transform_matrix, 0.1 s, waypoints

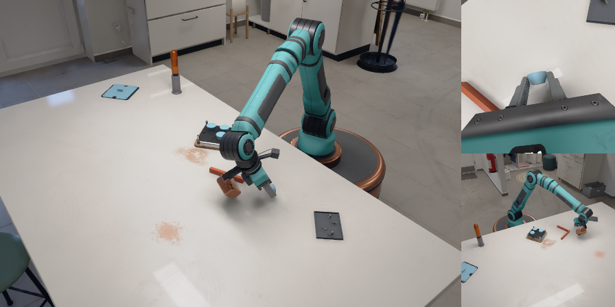R 529 592 786, -51 -2 -86, -5 100 0, 37. Base. Camera 948 1628 1691, -22 -79 -57, -96 27 0
matrix: -0.860 -0.047 -0.508 0.529 -0.040 0.999 -0.025 0.592 0.508 -0.001 -0.861 0.786; gripper: 0.037
base: 0.000 0.000 0.000

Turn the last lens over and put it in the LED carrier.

matrix: -0.864 -0.047 -0.501 0.529 -0.041 0.999 -0.024 0.593 0.501 0.000 -0.865 0.784; gripper: 0.031
base: 0.000 -0.001 0.000
